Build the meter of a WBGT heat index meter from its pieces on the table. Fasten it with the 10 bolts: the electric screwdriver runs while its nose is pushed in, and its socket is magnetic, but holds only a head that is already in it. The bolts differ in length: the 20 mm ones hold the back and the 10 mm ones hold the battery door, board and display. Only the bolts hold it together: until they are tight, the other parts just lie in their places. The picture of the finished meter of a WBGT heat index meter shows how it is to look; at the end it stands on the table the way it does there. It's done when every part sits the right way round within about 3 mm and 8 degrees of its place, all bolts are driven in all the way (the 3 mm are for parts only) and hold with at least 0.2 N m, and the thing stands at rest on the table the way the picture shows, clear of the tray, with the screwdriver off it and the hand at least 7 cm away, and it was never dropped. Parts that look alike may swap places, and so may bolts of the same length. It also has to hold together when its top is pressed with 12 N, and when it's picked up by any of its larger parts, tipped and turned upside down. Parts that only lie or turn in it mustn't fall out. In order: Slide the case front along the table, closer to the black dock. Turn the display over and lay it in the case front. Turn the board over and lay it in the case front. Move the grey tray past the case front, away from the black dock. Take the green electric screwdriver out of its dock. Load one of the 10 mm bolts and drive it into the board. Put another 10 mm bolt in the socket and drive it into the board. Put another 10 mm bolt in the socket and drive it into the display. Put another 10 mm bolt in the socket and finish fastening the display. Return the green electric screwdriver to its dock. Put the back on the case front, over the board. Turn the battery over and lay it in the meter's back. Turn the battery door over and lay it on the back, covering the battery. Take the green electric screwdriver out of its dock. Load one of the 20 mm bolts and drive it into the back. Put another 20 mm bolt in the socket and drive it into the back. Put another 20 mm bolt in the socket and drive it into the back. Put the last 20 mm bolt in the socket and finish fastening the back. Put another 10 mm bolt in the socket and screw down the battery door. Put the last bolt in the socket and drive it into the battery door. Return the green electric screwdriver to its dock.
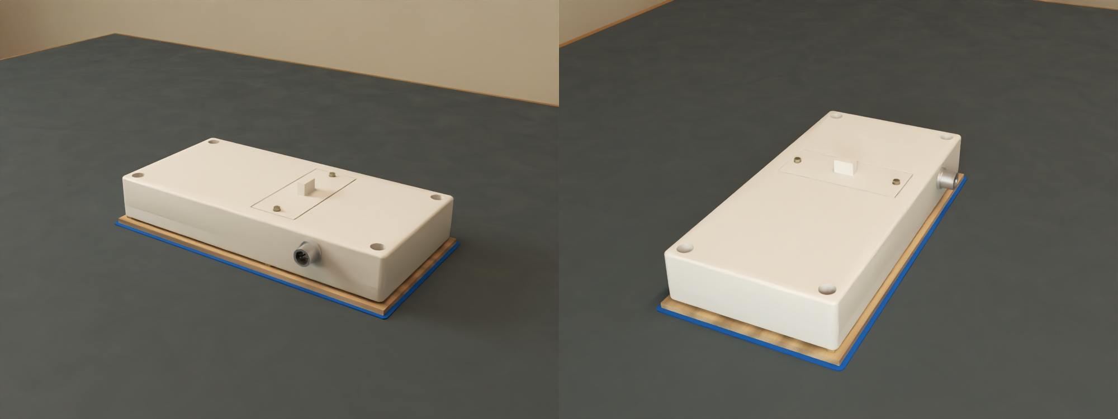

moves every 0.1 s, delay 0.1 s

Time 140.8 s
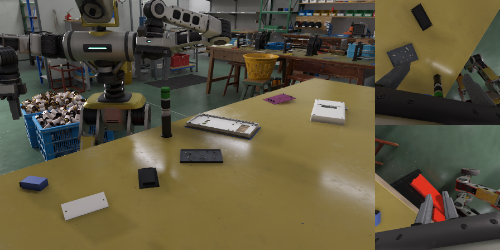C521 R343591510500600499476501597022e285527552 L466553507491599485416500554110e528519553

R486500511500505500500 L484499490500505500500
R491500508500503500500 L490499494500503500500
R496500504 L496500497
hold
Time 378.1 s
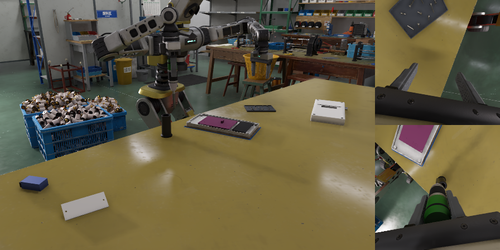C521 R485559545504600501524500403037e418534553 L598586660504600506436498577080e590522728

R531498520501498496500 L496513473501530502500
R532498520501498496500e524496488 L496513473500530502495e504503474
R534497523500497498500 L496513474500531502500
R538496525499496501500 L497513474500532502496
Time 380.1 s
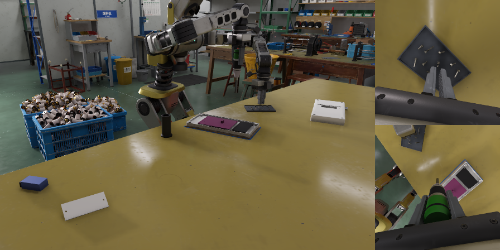C521 R554556591501600500547500411037e495518552 L593614627500600501585499552008e593538696

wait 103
L500503500
L500508500499500500500
L500511500
L500509500499500500500
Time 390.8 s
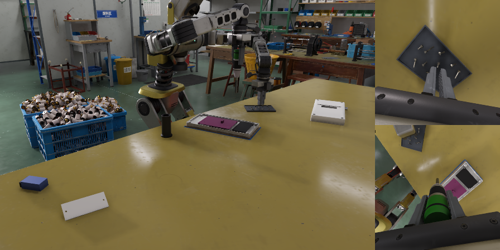C521 R554556591501600500547500411037e495519552 L593615627500600501585499552008e593539696

L500507499
L500506500
L500506500
L500505500
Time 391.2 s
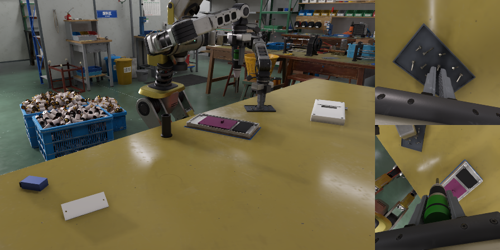C521 R554556591501600500547500411037e495519552 L593619627500600500585500552008e593541696

L500504500
L500502500500500500492
hold
hold
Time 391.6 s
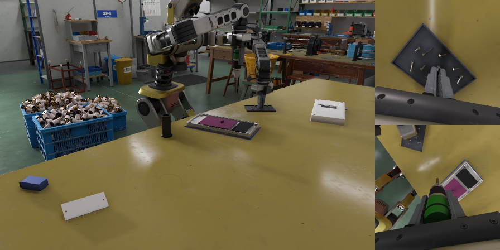C521 R554556591501600500547500411037e495518552 L593620627501600500585500552001e593541696

hold
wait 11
L500501500
L500493500e500493501
L499483500499500501500
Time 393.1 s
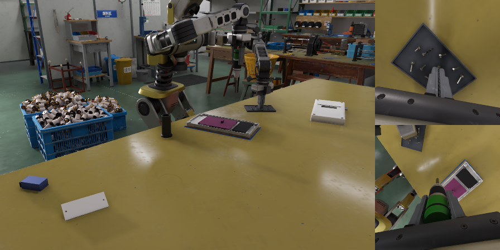C521 R554556591501600500547500411037e495519552 L593620627500600500585500552002e593541696

R499499500499500500500 L498475499496495506500
R499500500 L496474498494488513500
L490473493492483519500
L483475489492481522500
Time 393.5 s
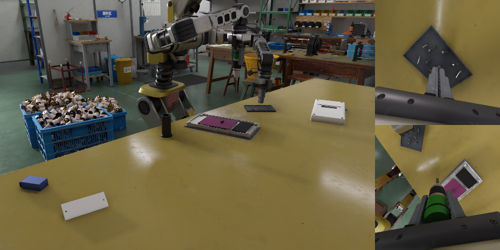C521 R554556590501600499547499411037e495517551 L593611626491599494580510559002e593538700

L480481488492481523500
L480488488493480523500
L479492488495479523500
L478493487497480523500
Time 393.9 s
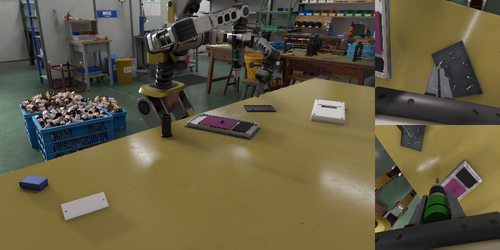C521 R554556591501600499547499411037e495517551 L585602621463590476551541576002e594542705

L476494485497480524500
L476495483498480524500e499515506
L476495483499480524500
L477494482500481524500
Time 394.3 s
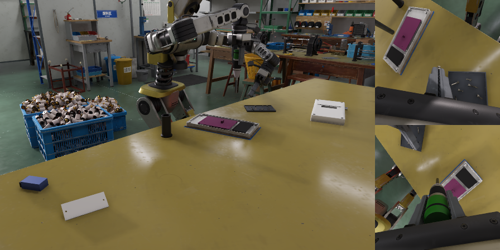C521 R554556591500600499547499411037e495518551 L574600615444572458508555583002e593549708

L478495482501481524500
L479497481502481525500
L481497481502482525500
L483497480503482525500
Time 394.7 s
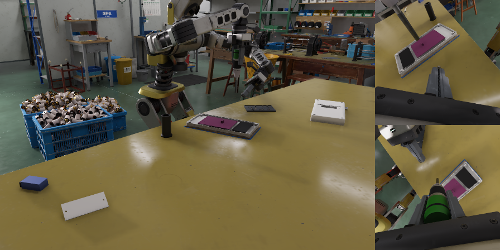C521 R554556591500600499547499412037e495518552 L565598607436550441464548580002e591556710

L484499479503482525500
L484500478503483525500
L486500479504484524500
L489501482504486522500
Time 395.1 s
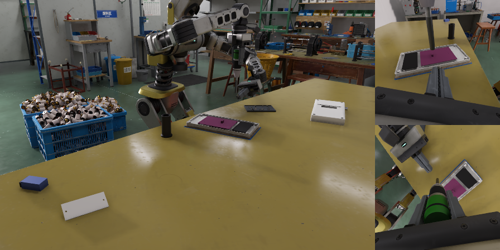C521 R554556591500600499547499412037e495518552 L558597597439529426430524567002e588566709

L493501486503489517500
L495501491502493511500
L497500496501497505500
hold
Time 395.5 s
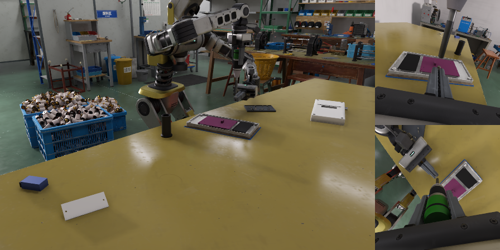C521 R554556591500600499547499412037e495518552 L554597591446517418416500555002e585572707

hold
L500500500
hold
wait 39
R501502501e500498500
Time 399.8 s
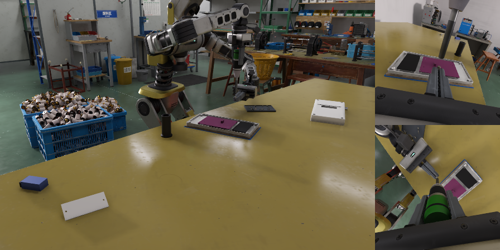C521 R554556591500600499547499411037e495518552 L554597591446517417416499555002e585573707

R502507502
R501508502
R500506501
R500504501 L500499500
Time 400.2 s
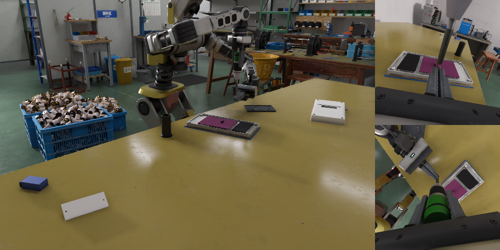C521 R554559591500600499547499411037e496519552 L554597591446517417416499555002e585572707

R500503501
R500502500
hold
hold
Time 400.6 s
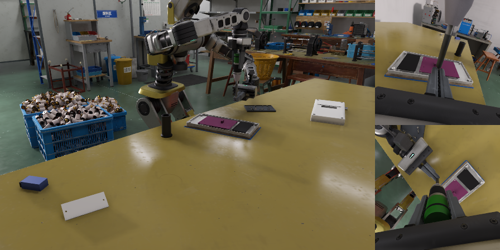C521 R554560591501600500547499412037e496520551 L554597591446517417416499555002e585572707

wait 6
R499501500
R499503500
R500505500
R500506500
R500506501
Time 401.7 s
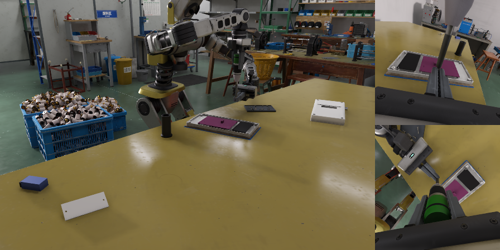C521 R554561591501600500547499411037e495520551 L554598591446518418416499554002e585572707

R500506501
R500505501
hold
hold
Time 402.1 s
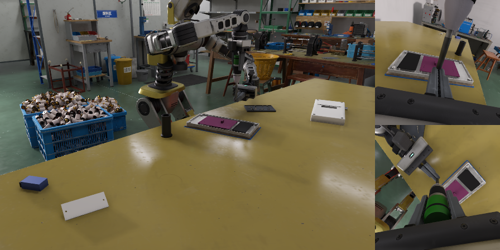C521 R554562591500600500547500412037e496521551 L554598591446518418416499554002e585572707

R500502500
R500500500
R500498500
hold
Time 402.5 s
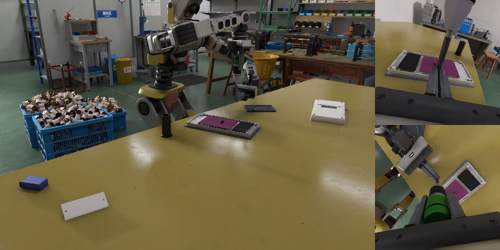C521 R554562591500600499547499412037e496520551 L554598591446518418416499555002e585572707

hold
hold
hold
hold
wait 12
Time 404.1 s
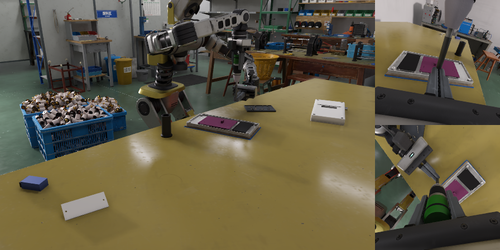C521 R554561591500600499547499411037e496520551 L554598591446518418416499555001e585572707

hold
hold
hold
hold
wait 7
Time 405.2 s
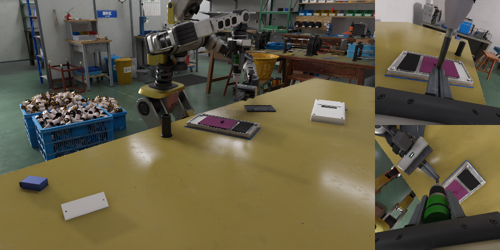C521 R554561591500600499547499411037e496520551 L554598591446518418416499555001e585572707

hold
hold
hold
hold
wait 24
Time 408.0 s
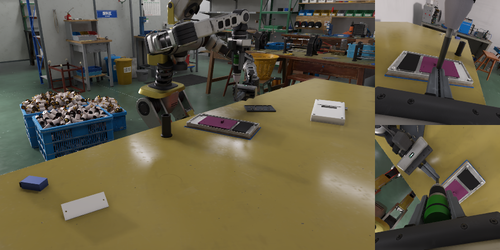C521 R554561591500600499547499411037e496520551 L554598591446518418416499555001e585572707

hold
hold
hold
hold
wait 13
